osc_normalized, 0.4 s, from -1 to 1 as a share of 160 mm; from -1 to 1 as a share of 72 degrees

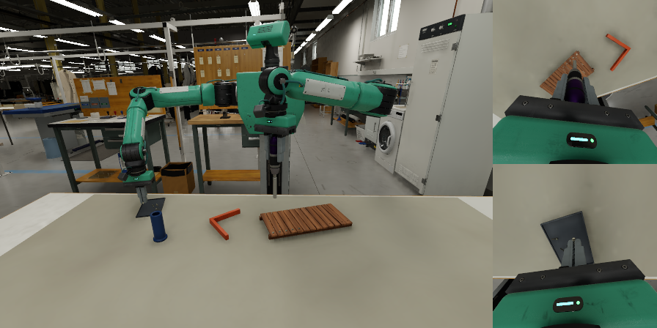R 525 -495 54, -1 2 -100, 26 -97 -3, 2. L 645 61 298, -1 0 -100, -50 -87 0, 29. Base. Camera 1316 118 515, -92 -20 -33, -19 98 -4

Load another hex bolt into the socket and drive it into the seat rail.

[0.166, 0.485, 0.135, 0.129, 0.024, 0.150, 0.95, 0.184, 0.097, 0.081, 0.003, -0.003, 0.162, 0.99, 0.000, 0.000, 0.000]
